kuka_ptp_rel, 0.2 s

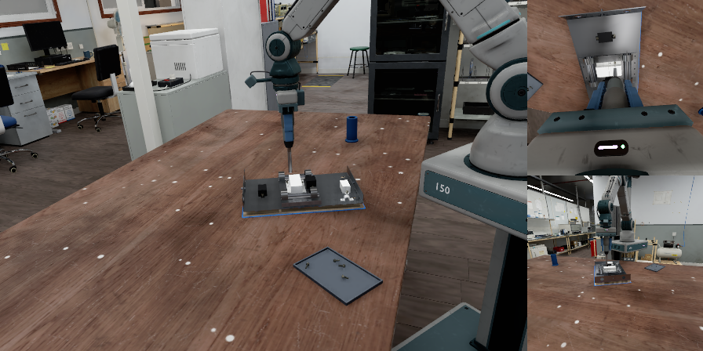R joints 64 31 4 104 -3 45 -28, 304 -438 173, 0 0 -100, -51 -86 0, 34. Torso joints 524. Base. Camera 864 394 497, -45 -80 -40, -85 52 -7

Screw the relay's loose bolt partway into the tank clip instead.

PTP_REL {A1 -0.59, A2 1.23, A3 -0.03, A4 -1.20, A5 -0.09, A6 -0.05, A7 0.58}
GRIP(0.2)
